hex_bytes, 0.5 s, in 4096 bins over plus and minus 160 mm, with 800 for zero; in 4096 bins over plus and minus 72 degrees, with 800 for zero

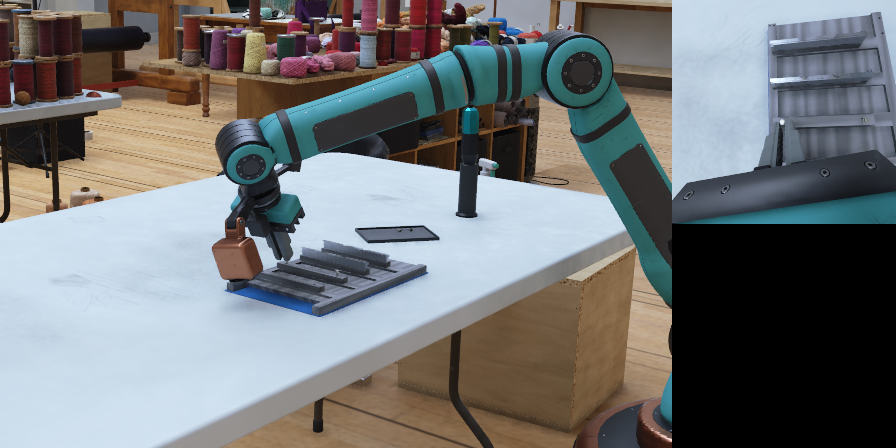R -78 523 1833, 26 86 44, 88 -3 -47, 6. Base. Camera 572, 1 25 97, 100 -2 0

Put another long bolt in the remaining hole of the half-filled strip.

7ED7F8825800800800FED800800800
